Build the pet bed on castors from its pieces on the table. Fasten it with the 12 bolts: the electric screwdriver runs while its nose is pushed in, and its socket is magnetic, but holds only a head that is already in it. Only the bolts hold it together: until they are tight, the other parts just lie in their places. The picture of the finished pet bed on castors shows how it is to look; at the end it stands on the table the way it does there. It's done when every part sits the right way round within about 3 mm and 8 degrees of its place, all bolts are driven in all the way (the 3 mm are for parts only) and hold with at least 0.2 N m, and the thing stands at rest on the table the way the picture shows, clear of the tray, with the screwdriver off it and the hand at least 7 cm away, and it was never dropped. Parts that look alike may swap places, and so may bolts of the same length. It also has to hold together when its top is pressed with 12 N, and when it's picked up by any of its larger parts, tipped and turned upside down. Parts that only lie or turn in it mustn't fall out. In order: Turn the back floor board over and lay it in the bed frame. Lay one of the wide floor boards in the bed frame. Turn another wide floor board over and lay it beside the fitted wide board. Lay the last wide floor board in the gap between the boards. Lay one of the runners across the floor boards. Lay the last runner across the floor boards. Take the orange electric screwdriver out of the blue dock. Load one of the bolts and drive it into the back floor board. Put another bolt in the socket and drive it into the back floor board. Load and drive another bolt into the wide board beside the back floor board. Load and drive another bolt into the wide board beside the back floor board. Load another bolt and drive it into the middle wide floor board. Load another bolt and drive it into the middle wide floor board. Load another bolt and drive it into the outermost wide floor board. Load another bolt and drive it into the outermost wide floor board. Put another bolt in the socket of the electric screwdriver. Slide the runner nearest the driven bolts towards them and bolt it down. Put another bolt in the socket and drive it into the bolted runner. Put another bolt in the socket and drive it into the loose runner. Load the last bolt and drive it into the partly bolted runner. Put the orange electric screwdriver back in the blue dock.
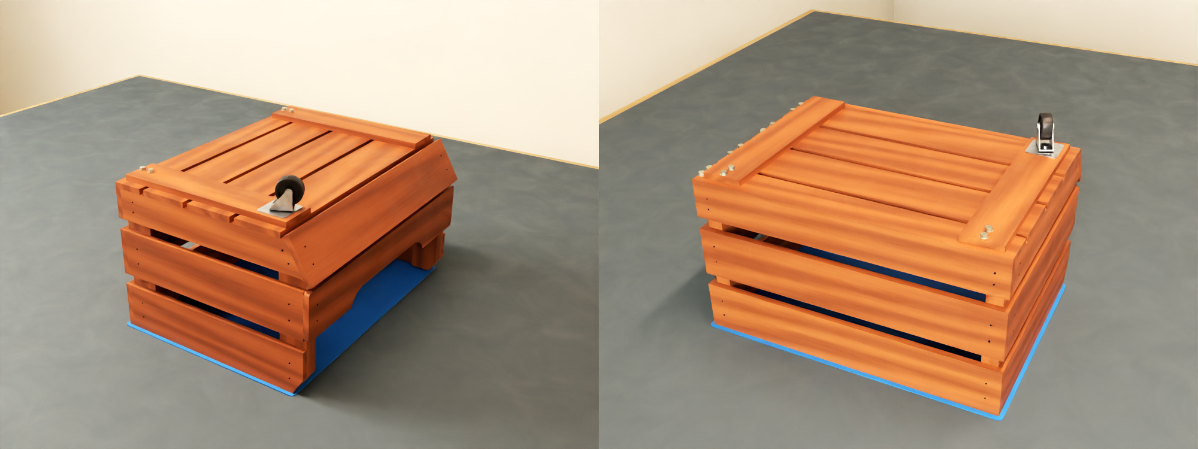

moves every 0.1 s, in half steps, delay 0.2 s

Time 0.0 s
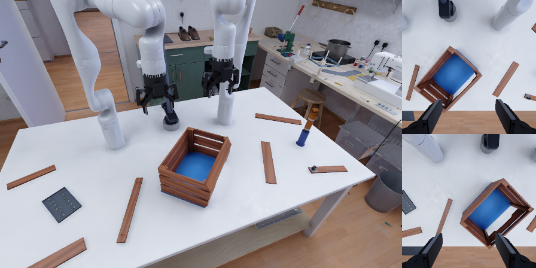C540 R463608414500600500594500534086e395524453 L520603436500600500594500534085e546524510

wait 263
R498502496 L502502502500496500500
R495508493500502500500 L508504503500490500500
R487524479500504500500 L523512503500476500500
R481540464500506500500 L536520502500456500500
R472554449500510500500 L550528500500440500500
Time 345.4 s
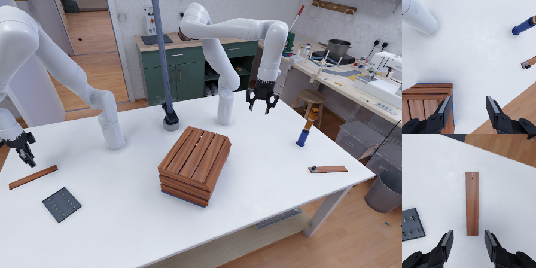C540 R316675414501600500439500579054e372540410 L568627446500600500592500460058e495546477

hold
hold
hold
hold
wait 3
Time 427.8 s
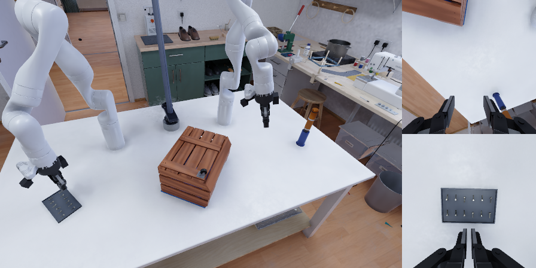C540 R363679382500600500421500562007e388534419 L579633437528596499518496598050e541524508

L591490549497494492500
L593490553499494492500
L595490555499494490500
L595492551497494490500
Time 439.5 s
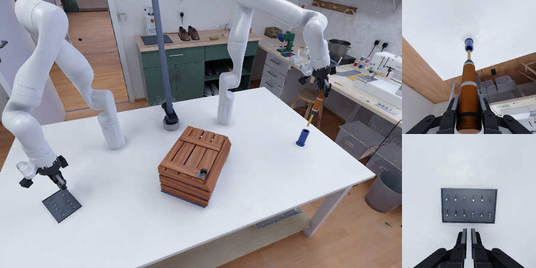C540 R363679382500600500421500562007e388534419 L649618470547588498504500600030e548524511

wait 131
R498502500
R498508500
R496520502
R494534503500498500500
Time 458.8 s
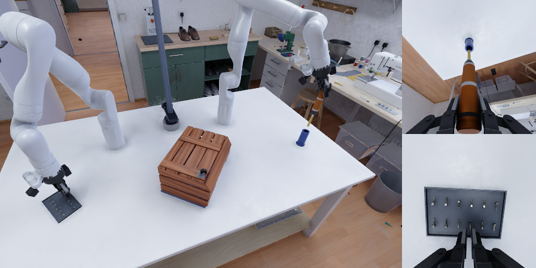C540 R361694383499600501420499559007e382542407 L650618470547588498504500600030e548524511

R500506500
R498506500
R498506498
R500506498
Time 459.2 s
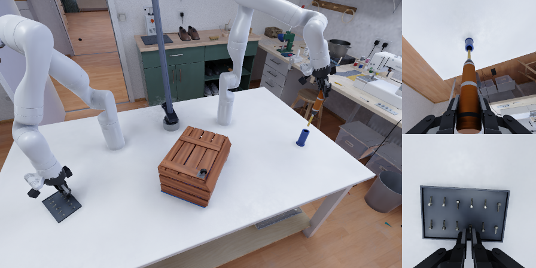C540 R361695383499600500419499559007e381542406 L650618470547588498504500600030e548524511

hold
R500502500
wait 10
R500504500
hold
hold
hold
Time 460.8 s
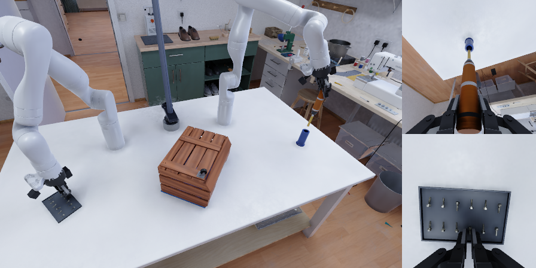C540 R361696382500600500419499559007e380543405 L650618470547588498504500600030e548524511

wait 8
R500504500500500500493
hold
hold
hold
R500504502
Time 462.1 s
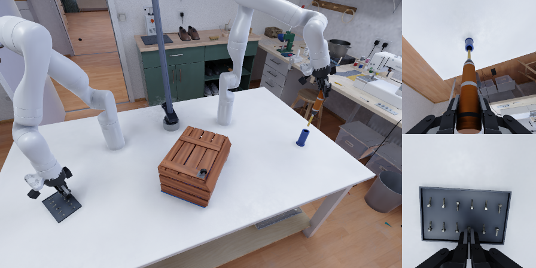C540 R361696382500600500419500559002e380543405 L650618470547588498504500600030e548524511

hold
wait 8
R500504502500500500506
hold
hold
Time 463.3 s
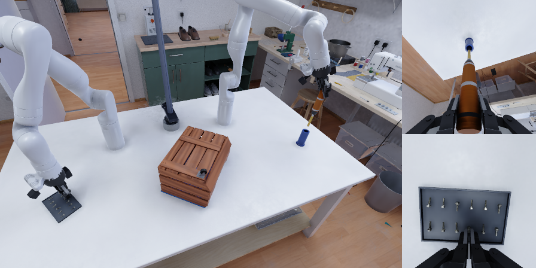C540 R361696382500600500419500559002e380543405 L650618470547588498504500600030e548524511

hold
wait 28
R500502502
R502496502500498500500
R504486500502496498500
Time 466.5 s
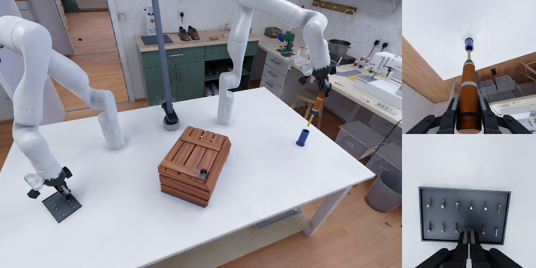C540 R361696382500600500419500559002e380543405 L650618470547588498504500600030e548524511

R513474494501486492500
R533464488504466481500
R555462487505450473500
R567466486504444467500
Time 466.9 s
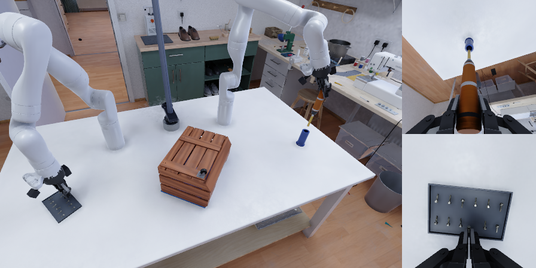C540 R364691382506600502413505548002e378540409 L650618470547588498504500600030e548524511

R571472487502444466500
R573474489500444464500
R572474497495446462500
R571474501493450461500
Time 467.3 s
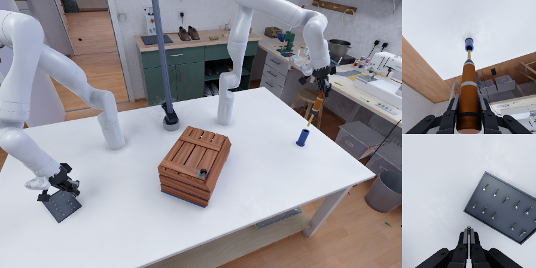C540 R379684379526596510404525509002e371541410 L650618470547588498504500600030e548524511

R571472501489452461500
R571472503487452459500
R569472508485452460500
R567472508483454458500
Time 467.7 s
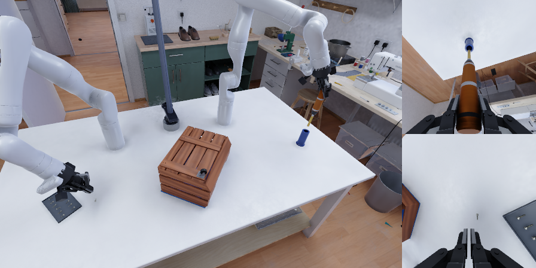C540 R394678379546587517417549472005e361543410 L650618470547588498504500600030e548524511

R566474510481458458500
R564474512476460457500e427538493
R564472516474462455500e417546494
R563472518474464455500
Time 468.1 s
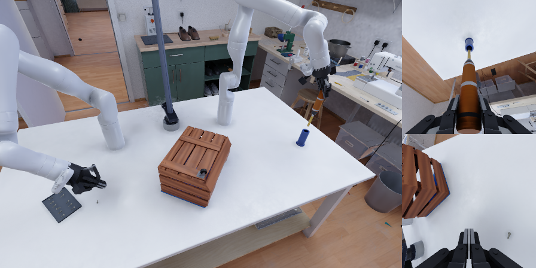C540 R407673381562576523444562445002e354547408 L650618470547588498504500600030e548524511

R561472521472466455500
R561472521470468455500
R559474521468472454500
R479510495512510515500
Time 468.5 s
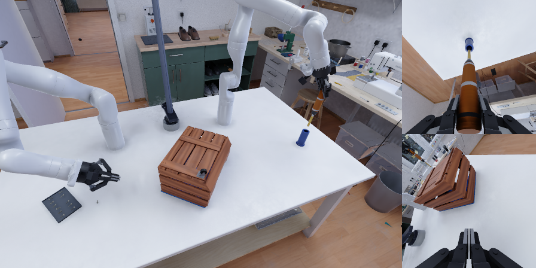C540 R422666385578556528487558419002e336560406 L650618470547588498504500600030e548524511

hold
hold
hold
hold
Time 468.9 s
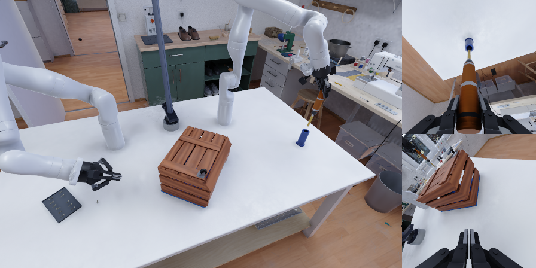C540 R419668385576559528481561423002e337559406 L650618470547588498504500600030e548524511

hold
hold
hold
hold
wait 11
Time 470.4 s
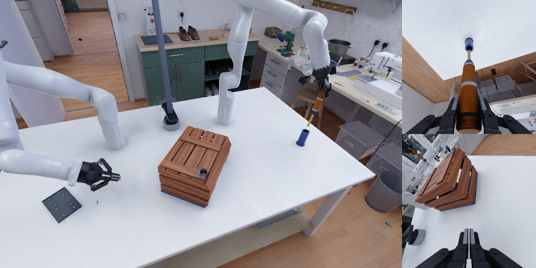C540 R419668385575560528480561423002e338557406 L650618470547588498504500600030e548524511

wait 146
R500502498500502502500
R496504499501502506500
R485514496502506516500
R469530492502514534500
R458540489504522548507
R456542489502526552500
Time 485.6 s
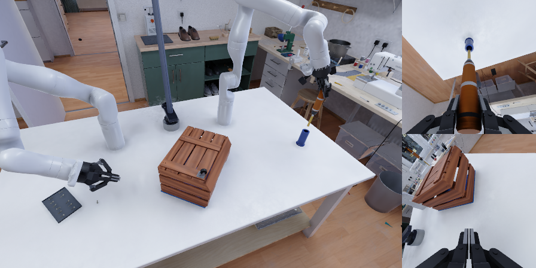C540 R417670384571566526472560425002e344553407 L650618470547588498504500600030e548524511

R456542487500526552500
R458538489498526551500e605454515
R463534491496526547500e610462513
R465530492495526543500e612470512
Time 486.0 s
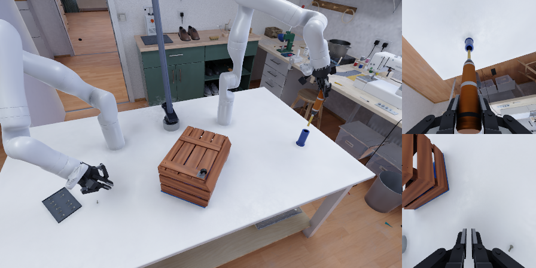C540 R407679381546587516439545435008e363543410 L649618470547588498504500600030e548524511

R465530494493524541500e614480508
R463530495491524541500
R463530495491524539500
R467526494490522533500
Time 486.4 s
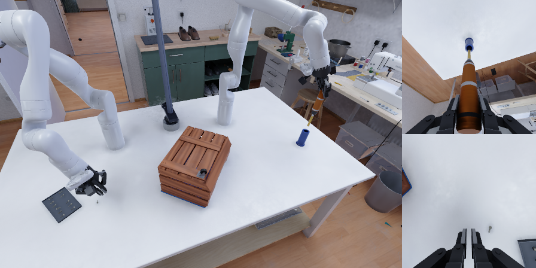C540 R400686380521598507418521447008e384538411 L649618470547588498504500600030e548524511

R477518497493514523500
R488510499496506513500
R494504499499502506500
hold
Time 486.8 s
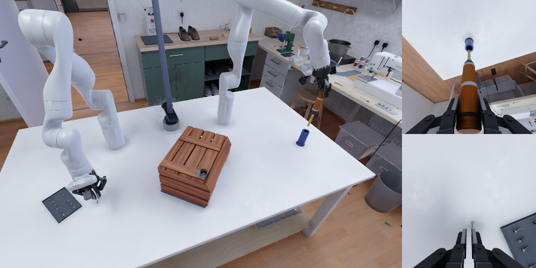C540 R393691379502600500409501459008e396539411 L649618470547588498504500600030e548524511

hold
hold
hold
hold
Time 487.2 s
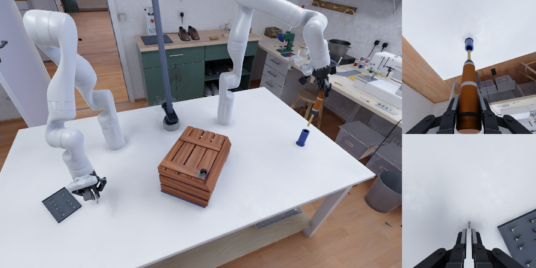C540 R393691379500600499409500459008e397539411 L650618470547588498504500600030e548524511

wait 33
R500504502
R498510502
R497516504
R494518503
R497516504
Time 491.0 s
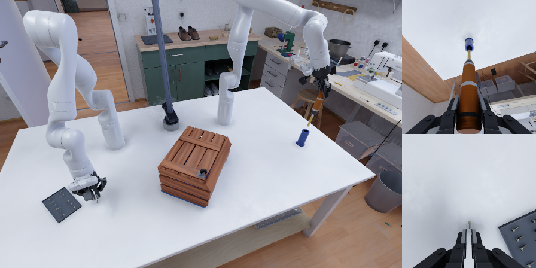C540 R393692379500600500409500459008e397540410 L650618470547588498504500600030e548524511

R498512500
R502508498
R501504496
R501502496
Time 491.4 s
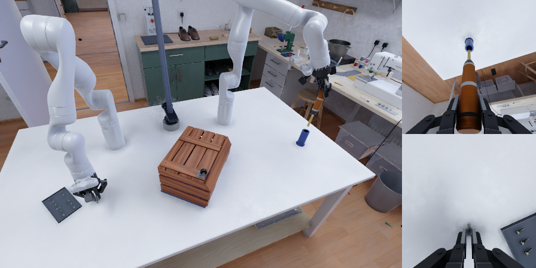C540 R392695379500600500409500459008e396541407 L650618470547588498504500600030e548524511

R502504498
R502506500
hold
hold
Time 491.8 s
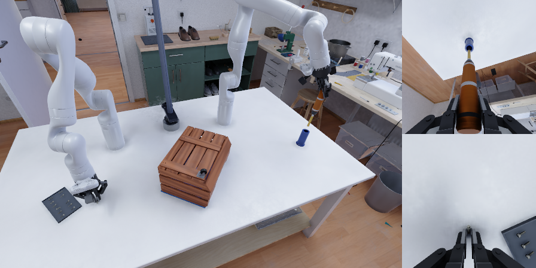C540 R393696379500600500409500459008e396542406 L650618470547588498504500600030e548524511

hold
hold
hold
hold
hold
hold
hold
hold
hold
hold
R500504500
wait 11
R500504500498500500495
hold
R500504500500500500492
hold
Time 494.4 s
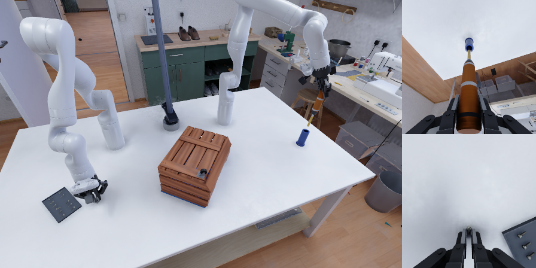C540 R393696379500600499409500459002e396542406 L650618470547588498504500600030e548524511

hold
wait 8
R498504500500500502506
hold
R498504500498500500500
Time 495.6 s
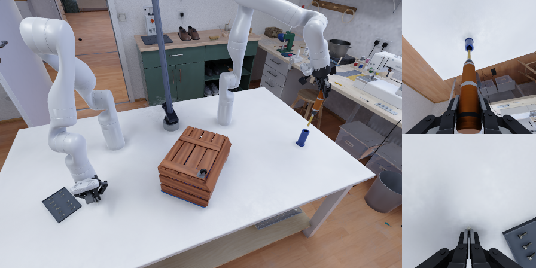C540 R393696379500600499409500459002e397542406 L650618470547588498504500600030e548524511

hold
R498504500500500500500
hold
hold
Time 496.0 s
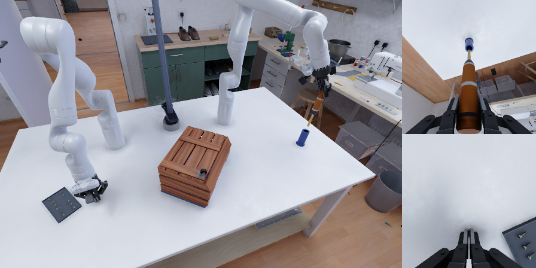C540 R393696379500600499409500459002e396542406 L650618470547588498504500600030e548524511

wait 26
R498502500
R500498502
R504488501500498498500
R512476501501492494500
